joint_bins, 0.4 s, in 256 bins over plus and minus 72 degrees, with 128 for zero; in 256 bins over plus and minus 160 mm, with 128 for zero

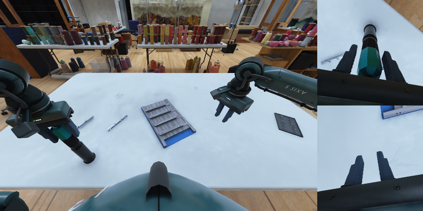R joints 84 60 -78 112 -90 98 -66, 420 -270 152, 0 -1 -100, 89 46 0, 27. L joints 118 82 -106 134 -79 96 -107, 306 308 183, 0 0 -100, -34 94 0, 50. Torso joints 317. Base. Head 0 42. Camera 113 0 492, 74 0 -67, 0 -100 0

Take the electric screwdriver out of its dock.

128 128 128 128 128 128 128 63 127 128 127 128 126 127 128 117 128 128 128 128 128 128
